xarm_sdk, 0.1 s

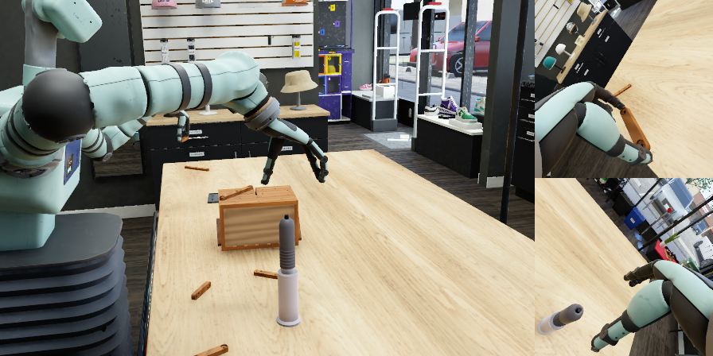R 545 -328 296, 0 -1 -100, 100 0 0, 81, tips 13 -10 103, 18 89 104, 3 89 105. L 364 632 201, -1 0 -100, -35 -94 1, 46, tips 13 2 105, 12 -76 105, 5 -37 57. Base. Camera 355 -1194 543, 16 95 -27, 98 -17 -3
right.set_servo_cartesian([544.6, -328.1, 296.0, -179.8, 0.3, 90.0])
right.set_gripper_position(850)
right.move_thumb(12.6, -10.3, 103.3)
right.move_index(17.8, 89.0, 104.3)
right.move_middle(3.4, 89.5, 105.3)
left.set_servo_cartesian([364.1, 631.7, 200.8, 179.7, 0.4, -20.3])
left.set_gripper_position(484)
left.move_thumb(12.5, 1.9, 104.6)
left.move_index(12.4, -76.4, 105.4)
left.move_middle(5.3, -36.8, 57.4)
base.move(0.0, 0.0, 0.0)

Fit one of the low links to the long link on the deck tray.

right.set_servo_cartesian([543.6, -328.3, 296.5, -180.1, 0.1, 90.0])
left.set_servo_cartesian([363.2, 631.2, 201.4, 179.7, 0.4, -20.3])
left.set_gripper_position(327)
left.move_thumb(12.8, -2.3, 105.4)
left.move_index(12.6, -72.0, 106.0)
left.move_middle(5.2, -36.8, 57.3)
base.move(-0.1, -58.4, 0.0)
